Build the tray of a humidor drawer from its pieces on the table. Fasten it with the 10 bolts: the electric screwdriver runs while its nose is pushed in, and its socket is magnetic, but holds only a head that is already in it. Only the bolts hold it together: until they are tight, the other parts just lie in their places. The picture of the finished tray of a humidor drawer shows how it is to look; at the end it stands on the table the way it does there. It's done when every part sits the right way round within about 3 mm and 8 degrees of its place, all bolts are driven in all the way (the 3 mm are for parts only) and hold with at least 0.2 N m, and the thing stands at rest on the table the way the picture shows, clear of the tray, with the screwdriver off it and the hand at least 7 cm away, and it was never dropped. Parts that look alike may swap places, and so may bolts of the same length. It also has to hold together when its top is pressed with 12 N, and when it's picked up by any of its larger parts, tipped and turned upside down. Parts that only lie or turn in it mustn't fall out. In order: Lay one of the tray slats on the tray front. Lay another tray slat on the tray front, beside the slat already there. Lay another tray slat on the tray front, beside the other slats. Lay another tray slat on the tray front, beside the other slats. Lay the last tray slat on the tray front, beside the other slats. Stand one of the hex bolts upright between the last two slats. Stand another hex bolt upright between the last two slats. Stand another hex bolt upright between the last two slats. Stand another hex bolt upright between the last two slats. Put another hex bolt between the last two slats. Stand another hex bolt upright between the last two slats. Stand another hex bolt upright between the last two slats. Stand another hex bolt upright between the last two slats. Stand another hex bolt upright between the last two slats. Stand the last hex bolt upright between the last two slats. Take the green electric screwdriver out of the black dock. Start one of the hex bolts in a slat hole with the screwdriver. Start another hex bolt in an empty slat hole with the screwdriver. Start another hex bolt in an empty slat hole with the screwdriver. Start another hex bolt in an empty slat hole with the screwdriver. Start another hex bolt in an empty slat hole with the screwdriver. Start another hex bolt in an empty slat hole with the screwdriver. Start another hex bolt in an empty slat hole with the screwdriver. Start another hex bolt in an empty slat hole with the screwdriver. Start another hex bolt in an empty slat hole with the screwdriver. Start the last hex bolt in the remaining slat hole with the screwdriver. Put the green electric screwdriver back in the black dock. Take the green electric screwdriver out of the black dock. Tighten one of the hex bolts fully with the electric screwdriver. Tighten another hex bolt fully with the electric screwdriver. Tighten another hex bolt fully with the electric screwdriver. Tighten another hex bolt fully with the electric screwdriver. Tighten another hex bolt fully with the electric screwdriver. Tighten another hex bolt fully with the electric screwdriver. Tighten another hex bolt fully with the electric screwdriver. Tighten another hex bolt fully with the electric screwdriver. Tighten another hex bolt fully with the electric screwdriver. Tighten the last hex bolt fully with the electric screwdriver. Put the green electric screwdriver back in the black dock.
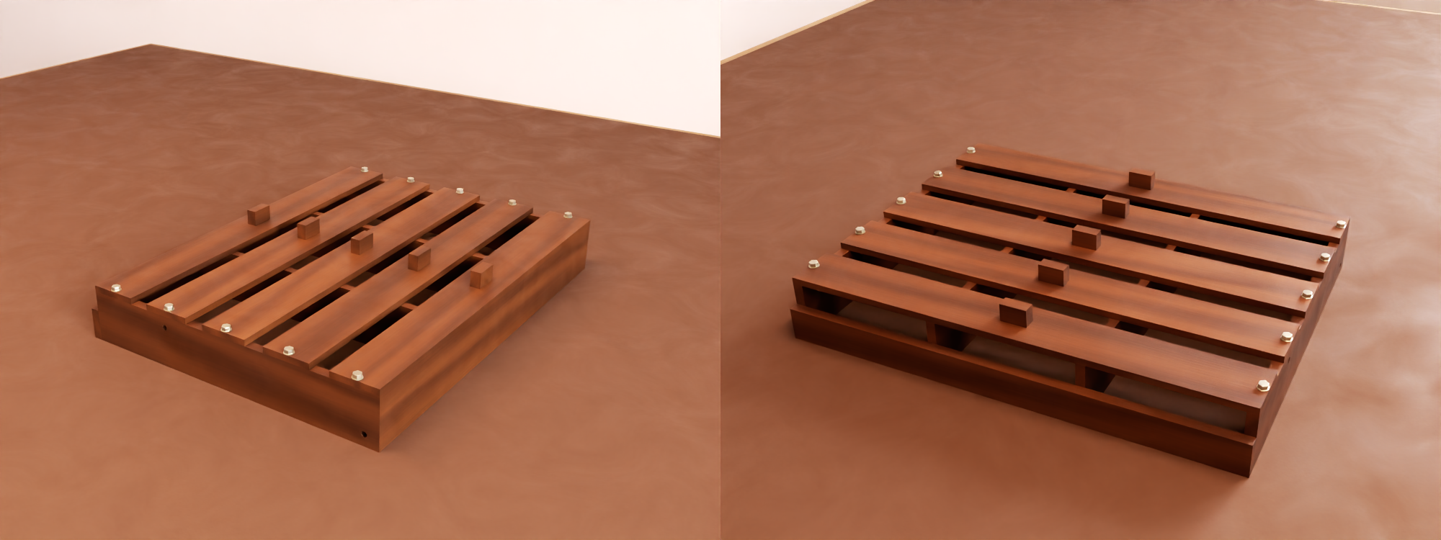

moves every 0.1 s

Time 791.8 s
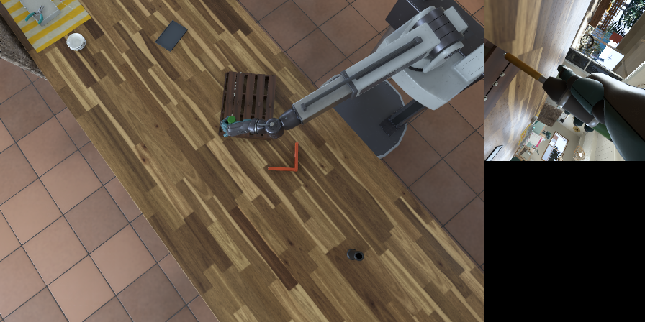C578 R476817367440527575425513435000t564597578i521545588m505535583r489535578l472542574e547790359

R499503501
hold
Rm500499493
Ri500497494r500499495l500499498
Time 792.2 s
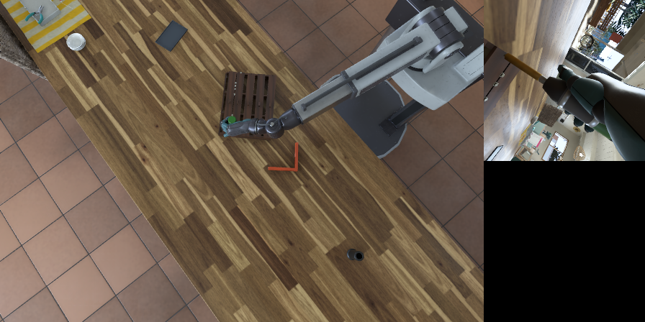C578 R476817367440527575425512435000t564597578i521545588m505535582r489535578l472542574e548790359

Rm500499493
hold
Rr500499494
R500501500m500499493
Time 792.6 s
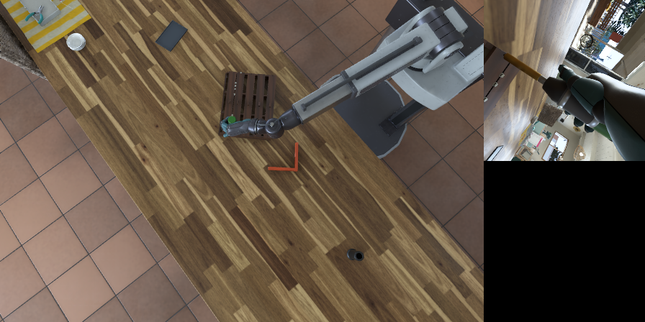C578 R476817367440527575425512435000t564597578i521544588m505535582r489535578l472542574e548790359

R500500500
R501499500
R501498500
hold
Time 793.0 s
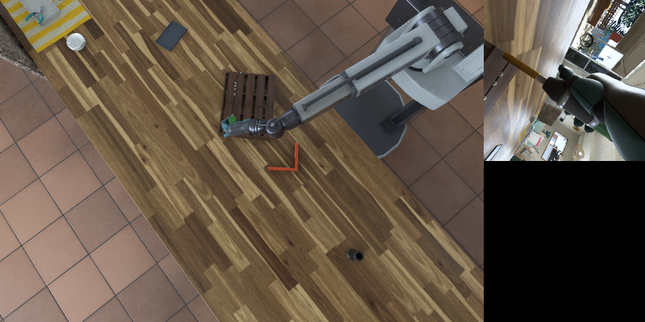C578 R477816367440526575424512436000t564597578i521544588m505535582r489534578l472542574e548790359

hold
R500500501
hold
hold
